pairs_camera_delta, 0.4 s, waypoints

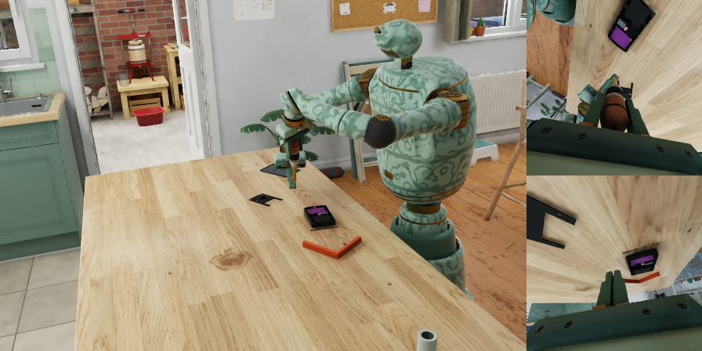R 106 35 1862, 7 94 -35, 100 -7 2, 2. L 104 -87 1728, 4 68 73, -83 43 -36, 35. Base. Camera 1566, -6 -93 -37

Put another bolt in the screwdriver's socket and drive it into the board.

R: position x=+0 y=+0 z=+0 rotation rx=-0.1 ry=+0.0 rz=+0.0 grip=-2 | L: position x=-8 y=+4 z=+0 rotation rx=-0.1 ry=-0.2 rz=+0.3 grip=-35 | base forward=+0 left=+0 turn_left=+0.0
